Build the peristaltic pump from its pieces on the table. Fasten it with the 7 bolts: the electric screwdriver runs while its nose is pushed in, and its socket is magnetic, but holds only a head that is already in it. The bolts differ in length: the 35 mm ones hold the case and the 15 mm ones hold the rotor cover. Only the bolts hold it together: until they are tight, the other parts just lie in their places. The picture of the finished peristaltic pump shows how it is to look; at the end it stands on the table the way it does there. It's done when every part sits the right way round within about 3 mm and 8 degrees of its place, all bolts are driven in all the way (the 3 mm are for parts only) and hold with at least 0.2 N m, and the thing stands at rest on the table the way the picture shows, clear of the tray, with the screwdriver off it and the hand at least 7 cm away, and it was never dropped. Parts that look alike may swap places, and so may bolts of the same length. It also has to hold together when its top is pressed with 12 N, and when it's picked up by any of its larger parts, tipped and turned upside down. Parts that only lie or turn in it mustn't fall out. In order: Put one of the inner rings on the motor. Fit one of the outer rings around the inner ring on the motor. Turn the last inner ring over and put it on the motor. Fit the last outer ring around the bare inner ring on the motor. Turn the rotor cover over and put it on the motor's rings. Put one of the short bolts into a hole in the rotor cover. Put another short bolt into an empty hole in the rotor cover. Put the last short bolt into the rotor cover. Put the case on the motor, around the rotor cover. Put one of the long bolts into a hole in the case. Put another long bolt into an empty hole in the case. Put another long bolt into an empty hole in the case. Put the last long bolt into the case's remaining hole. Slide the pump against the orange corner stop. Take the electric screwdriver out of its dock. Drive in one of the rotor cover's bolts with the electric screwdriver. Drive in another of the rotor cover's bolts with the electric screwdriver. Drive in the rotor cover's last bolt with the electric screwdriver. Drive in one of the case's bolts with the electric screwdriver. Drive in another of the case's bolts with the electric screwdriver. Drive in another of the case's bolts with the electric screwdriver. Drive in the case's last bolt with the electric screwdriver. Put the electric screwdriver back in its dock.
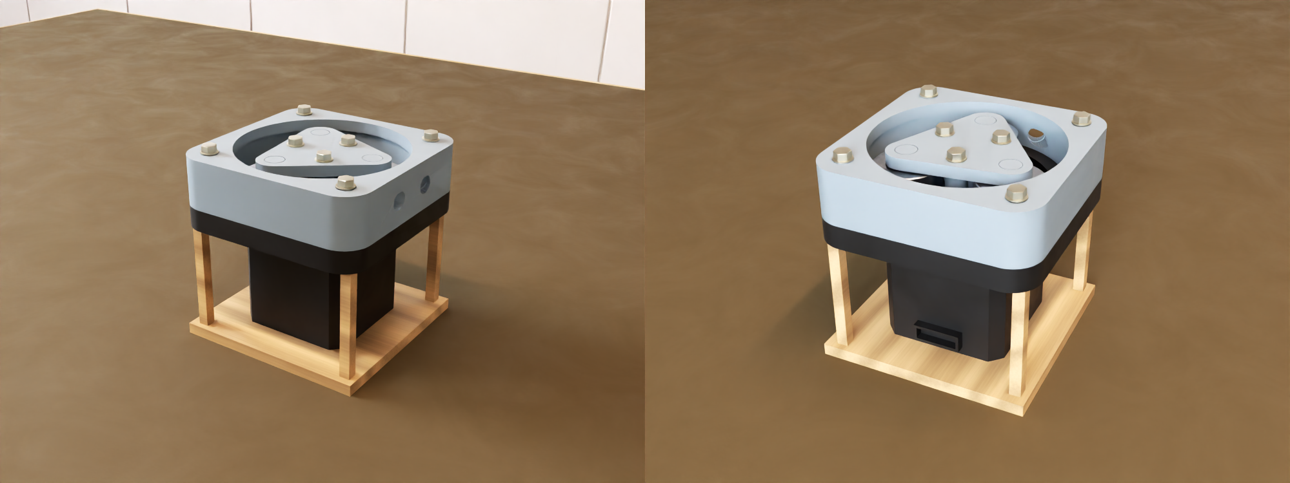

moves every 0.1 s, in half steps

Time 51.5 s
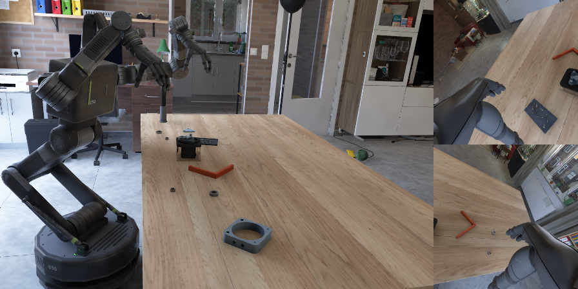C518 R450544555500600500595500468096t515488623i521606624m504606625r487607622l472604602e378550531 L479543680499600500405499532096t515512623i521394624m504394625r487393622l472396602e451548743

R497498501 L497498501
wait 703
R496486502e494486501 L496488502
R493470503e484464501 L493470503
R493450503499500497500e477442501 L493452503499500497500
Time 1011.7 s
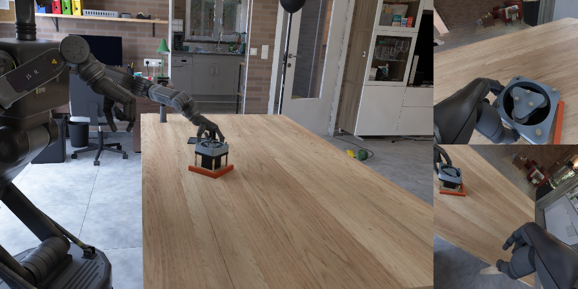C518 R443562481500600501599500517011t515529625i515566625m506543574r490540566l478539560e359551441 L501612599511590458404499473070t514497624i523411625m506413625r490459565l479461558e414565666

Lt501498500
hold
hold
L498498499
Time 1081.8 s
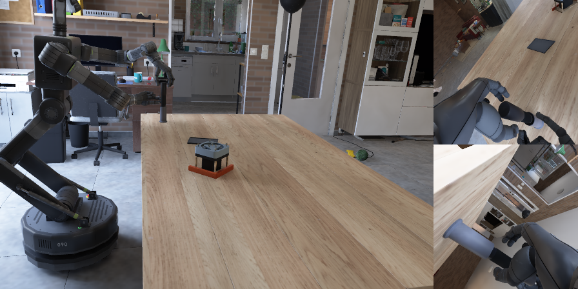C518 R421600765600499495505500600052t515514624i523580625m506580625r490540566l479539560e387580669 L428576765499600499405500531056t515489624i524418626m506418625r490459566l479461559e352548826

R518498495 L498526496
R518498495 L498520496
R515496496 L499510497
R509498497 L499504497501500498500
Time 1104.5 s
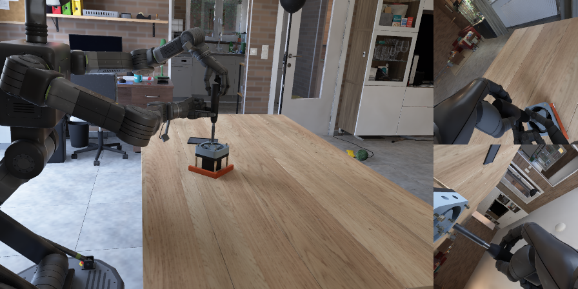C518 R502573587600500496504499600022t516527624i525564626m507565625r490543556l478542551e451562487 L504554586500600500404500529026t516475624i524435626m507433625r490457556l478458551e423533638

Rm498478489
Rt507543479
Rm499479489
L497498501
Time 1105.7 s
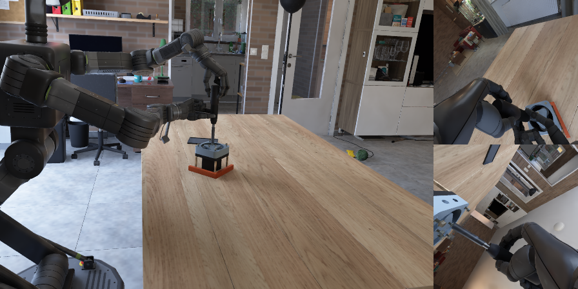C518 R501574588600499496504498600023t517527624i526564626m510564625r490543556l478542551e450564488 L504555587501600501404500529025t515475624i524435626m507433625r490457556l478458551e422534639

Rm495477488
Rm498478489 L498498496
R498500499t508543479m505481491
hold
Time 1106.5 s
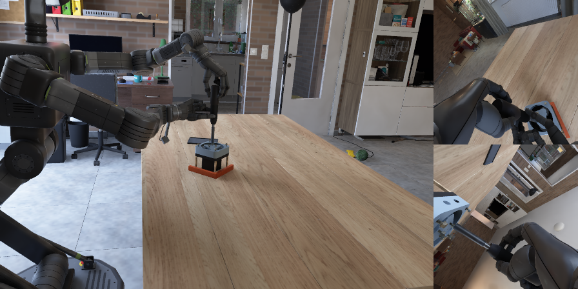C518 R501575588600499496504498600023t516527624i525564625m505564625r490543556l478542551e450564488 L504556587501600501404500529025t516475624i524435626m507433625r490457556l478458551e423534639

Rt506543479m501479490
hold
Ri495479492
hold
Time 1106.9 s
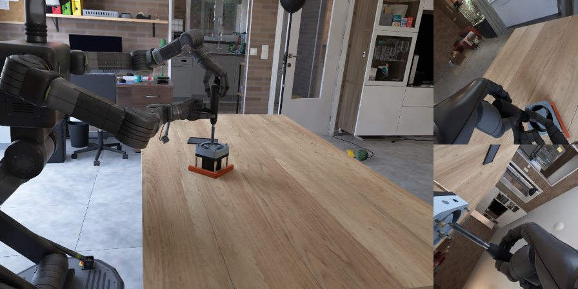C518 R501574588600499496504498600023t517527624i525564625m509564625r490543556l478542551e450564488 L504556587501600501404500529025t516475624i524435626m507433625r490457556l478458551e423534639

hold
Rm496479490
Rm496479489
hold
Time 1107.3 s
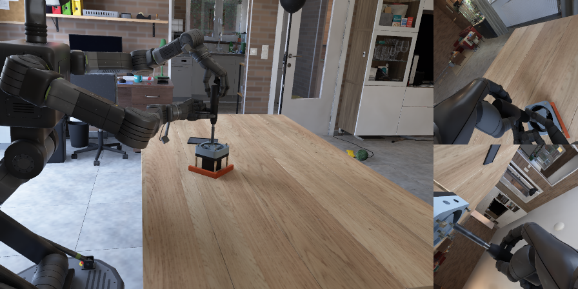C518 R501574588600499496504498600023t516527624i523564626m506564625r490543556l478542551e450564488 L504555587501600501404500529025t516475624i524435626m507433625r490457556l478458551e423534639

hold
R500500500 L497500501
R500502500 L497502501
Lt504459481
L498502499
R500502500 L498502499
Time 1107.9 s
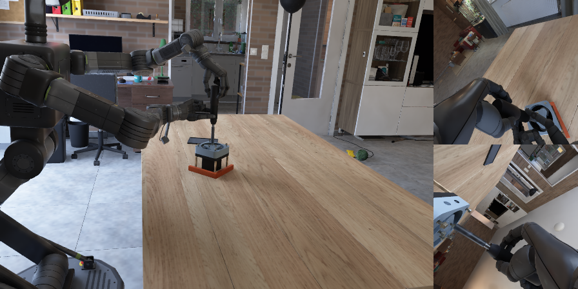C518 R501575588600499496504498600023t516527624i523564625m506564625r490543556l478542551e450564488 L503556587501600501404500529025t516475624i524435626m507433625r490457556l478458551e422534639

L498504499
Rm499479490
R498498499
R498500499 L498500499
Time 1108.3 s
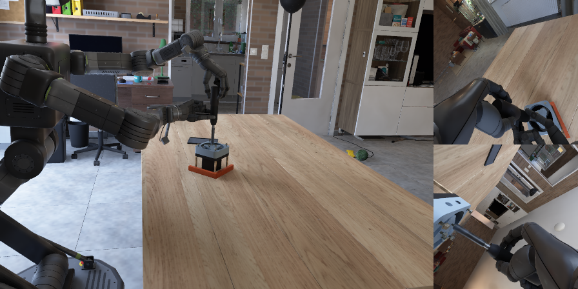C518 R501575588600499496504498600023t516527624i524564625m508564625r490543556l478542551e450564488 L504556587501600501404500529025t516475624i524435626m507433625r490457556l478458551e422535639

L498502499
hold
R498502499
L498502499
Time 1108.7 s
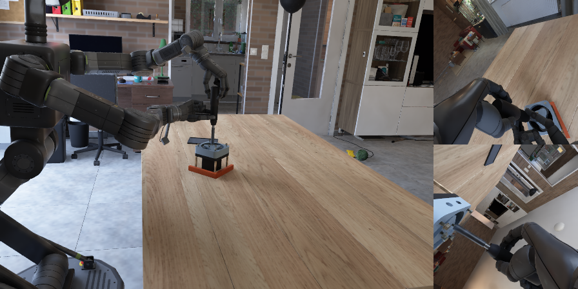C518 R501576588600499496504498600023t516527624i524564625m508564625r490543556l478542551e450564488 L504557587501600501404500529025t516475624i524435626m507433625r490457556l478458551e422535639

hold
Rm497479489 L498502499
R498502499
hold
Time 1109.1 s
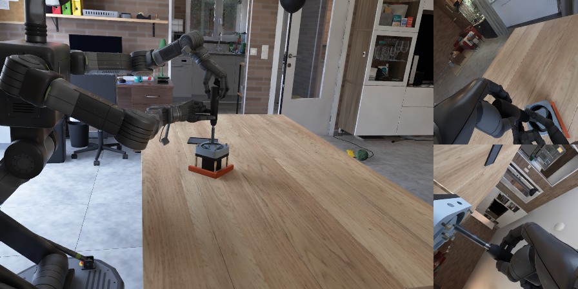C518 R501576588600499496504498600023t515527624i523564625m504564625r490543556l478542551e450565488 L504557587501600501404500529025t516475624i524435626m507433625r490457556l478458551e422535639

R499500502m501480490 L497504501
R499500502
hold
R498502499
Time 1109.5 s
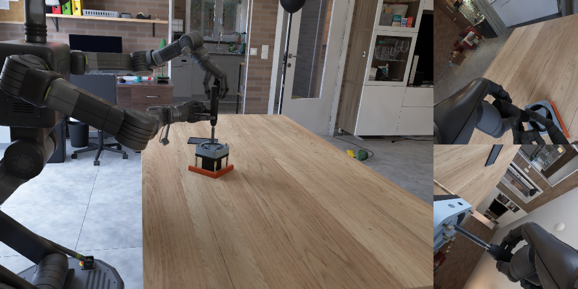C518 R501576588600499496504498600023t515527624i523564625m505564625r490543556l478542551e450565488 L504557587501600501404500529025t515475624i524435626m507433625r490457556l478458551e422535639

Rm500479490
hold
L498502499
R500502500t507543479
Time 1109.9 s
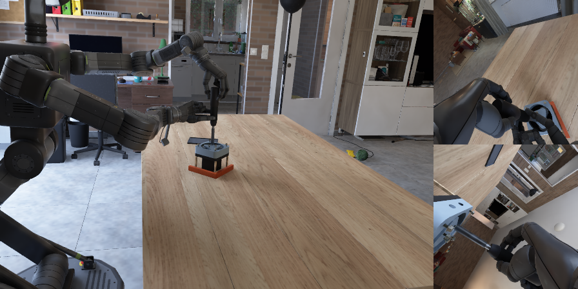C518 R501577588600499496504498600023t515527624i523564625m503564625r490543556l478542551e450565488 L504557587501600501404500529025t516475624i524435626m507433625r490457556l478458551e422535639

hold
L498504499
R498502499
Rt507543479
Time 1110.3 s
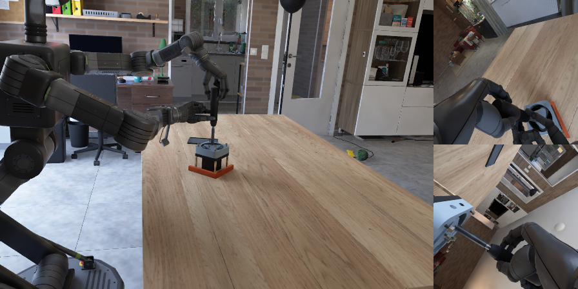C518 R501577588600499496504498600023t514527624i523564625m503564625r490543556l478542551e449565488 L504558587501600501404500529025t516475624i524435626m507433625r490457556l478458551e422535639

hold
R500502500 L498502499i497522491
hold
L498504499t505459481
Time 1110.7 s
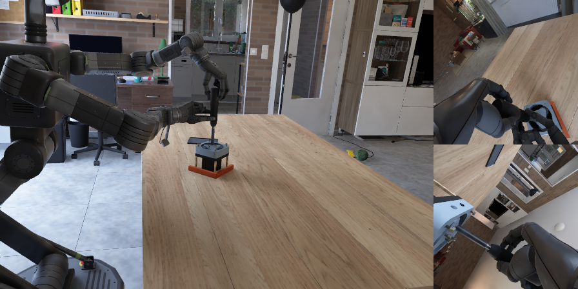C518 R501577588600499496504498600023t514527624i523564625m503565625r490543556l478542551e449566488 L504558587501600501404500529025t516475624i526436625m507433625r490457556l478458551e422535639

hold
R499502502 Li495520492
hold
Rt507543479
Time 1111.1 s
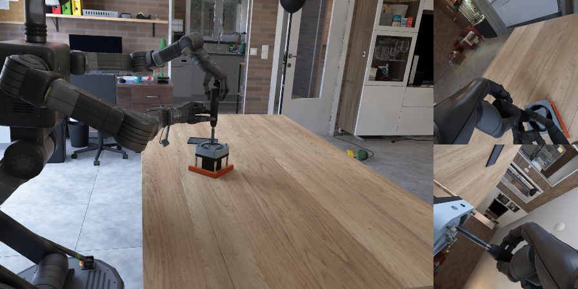C518 R501578588600499496504498600023t514527624i523564625m503564625r490543556l478542551e449566488 L504558587501600501404500529025t516475624i526436625m507433625r490457556l478458551e422536639

L498504499i495521491
hold
R498502499
Rt506543479
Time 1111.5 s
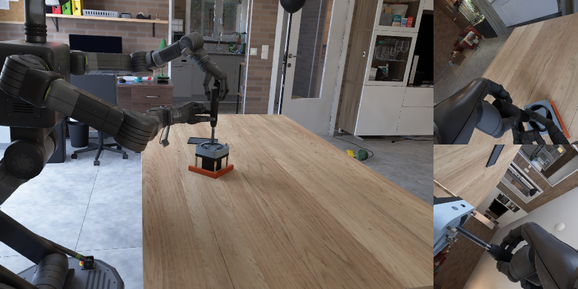C518 R501578588600499496504498600023t514527624i523564626m503565625r490543556l478542551e449566488 L504558587501600501404500529025t516475624i525436625m507433625r490457556l478458551e422536640

Lt505458481
hold
R500502500m502480491 L497504498t501458481
hold
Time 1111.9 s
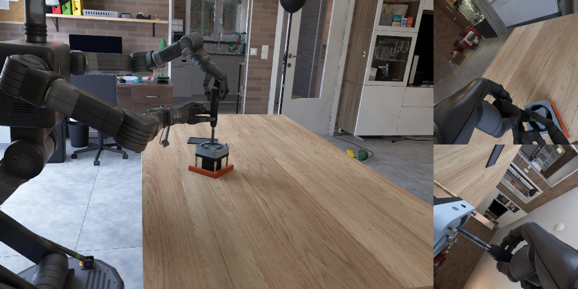C518 R501578588600499496504498600023t514526624i523563625m504564625r490543556l478542551e449566488 L504559587501600501404500529025t517475624i525436625m507434625r490457556l478458551e422536639

hold
Rm500480490
R500502500
L498504499
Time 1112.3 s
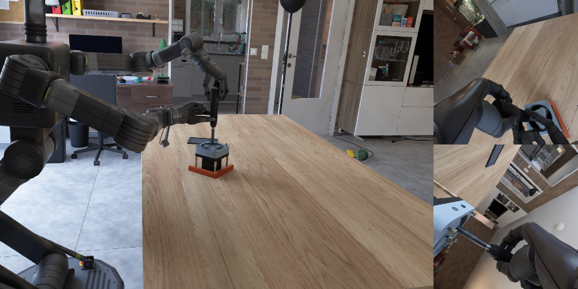C518 R501578588600499496504498600023t514526624i523564625m505564625r490543556l478542551e449566488 L504559587501600501404500529025t517475624i525436625m507434625r490457556l478458551e422536640

hold
hold
hold
hold
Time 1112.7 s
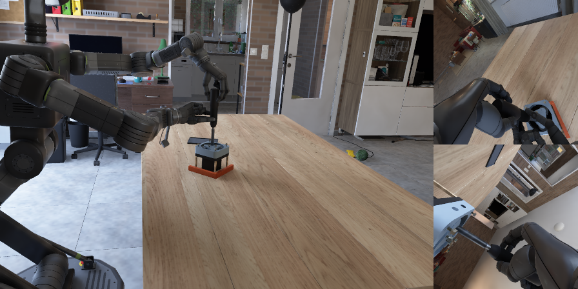C518 R501578588600499496504498600023t514526624i523564625m505564625r490543556l478542551e449566488 L504559587501600501404500529025t517475624i525436625m507434625r490457556l478458551e422536640

hold
Re330734545 Le523630418
hold
Ri498481492 L497508498t505457480i496520492
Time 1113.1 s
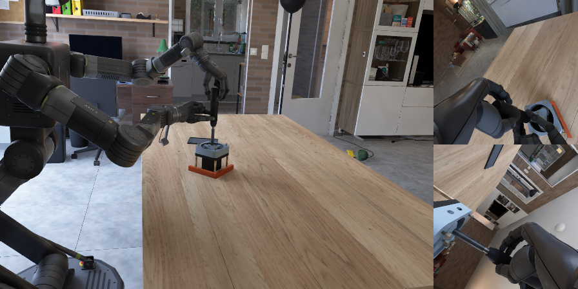C518 R501578590600501497503498600022t513520625i522556624m505557622r490543556l478542551e439583491 L504558587501600502405501530025t514476624i525438624m506435625r490457556l478458551e425548632

R505502482i498486493m500488493 L497504498t506456480
R504496488 L497496501i496521492
R503492495t506544480i497480491m500482491 L499494502t506458481m499523489
R503490495t507542481i498478490m500480490 L500492500
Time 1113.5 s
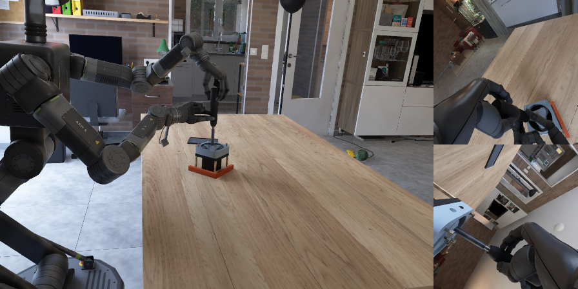C518 R501578588600500497503498600022t513525624i522561625m506562624r490543556l478542551e428595494 L504558587501600501404501529025t513475624i526437625m508433625r490457556l478458551e425551629

R503488495 L498490499m497523489
R503486495 L497488498
R503484495 L496484499
R502482494 L496482499t507458481
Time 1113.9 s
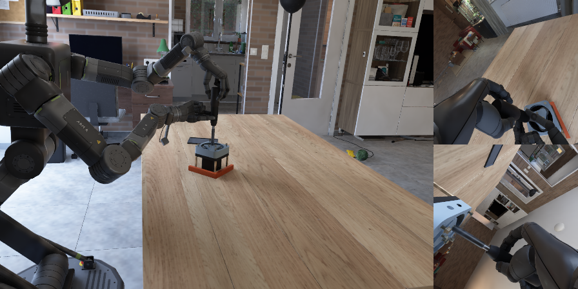C518 R501577588600500497503498600022t515525624i521561625m509561624r490543556l478542551e429594494 L504557587500600501404500530025t513475624i526437625m506433625r490457556l478458551e425550629

R502486494m496480489 L496484499
R499490497 Lt508458481
L497494501i494521491
R501492498m504480490
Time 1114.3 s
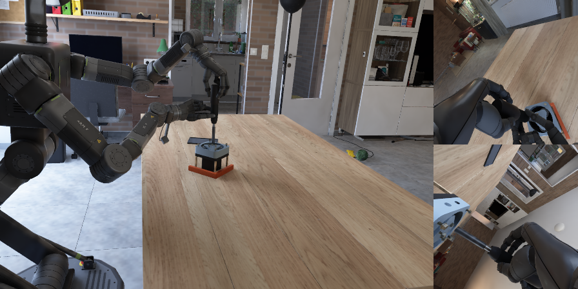C518 R501575588600500496504499600022t511525624i520561624m500561623r490543556l478542551e430594494 L504555586501600501405501530025t514475624i525437625m505433625r490457556l478458551e426549629

Rm505481490
hold
Rm504480490
hold
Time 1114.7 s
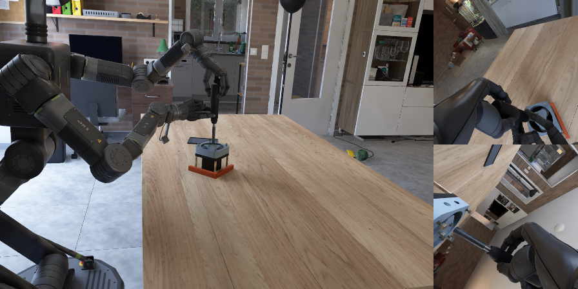C518 R501575588600500497503499600022t512525624i520561624m502561623r490543556l478542551e430594494 L504555587501600501405501530025t513475624i522436625m505433625r490457556l478458551e426549629

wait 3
Rt507542481 Lt508458481
hold
hold
Rm501480489
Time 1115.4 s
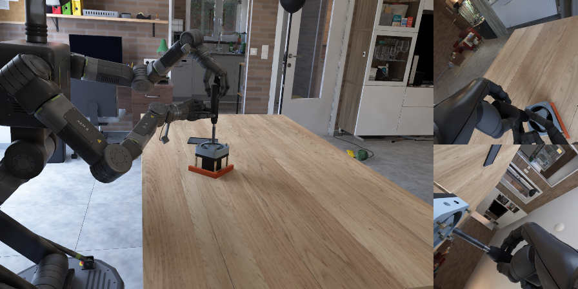C518 R501575588600500497503499600022t512525624i520561624m504561623r490543556l478542551e430594494 L504555587501600501405501530025t513475624i522436625m505433625r490457556l478458551e426549629

hold
hold
hold
Li498523490
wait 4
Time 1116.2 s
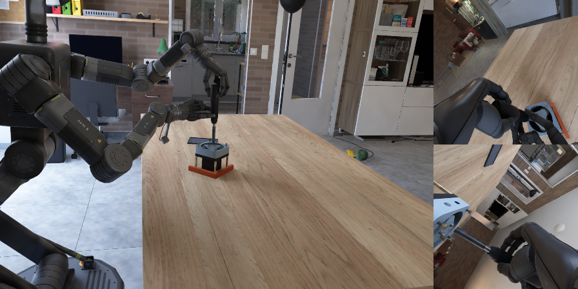C518 R501575588600500497503499600022t511524624i520561624m500561623r490543556l478542551e430594494 L504555587501600501405501530025t513475624i523437625m505434625r490457556l478458551e426549629

Rt507543482
Rm505479489
hold
Li498522491
hold
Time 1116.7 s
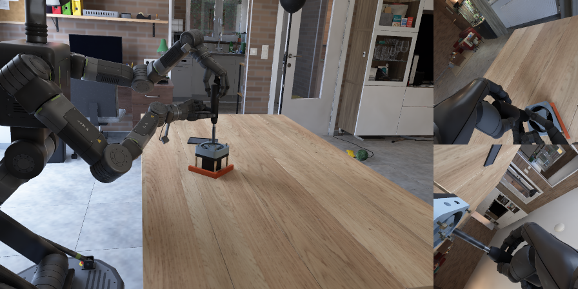C518 R501575588600500497503499600022t511524624i520560624m502561623r490543556l478542551e430594494 L504555587501600501405501530025t513475624i523437625m505434625r490457556l478458551e426549629

hold
Lt506458481
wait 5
Rt506543482
hold
